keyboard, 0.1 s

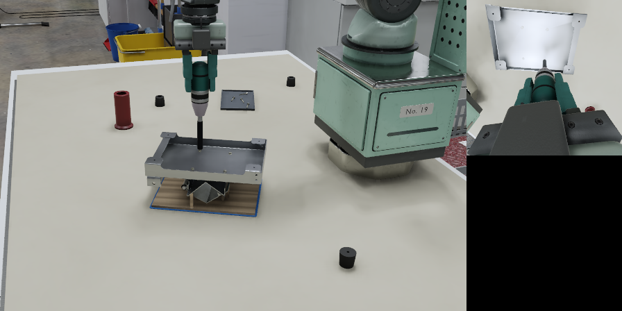R -58 373 1052, 0 100 -7, -99 -1 -14, 35. Camera 591, 1 45 89, 100 -2 0

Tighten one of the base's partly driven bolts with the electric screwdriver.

> f2 x35
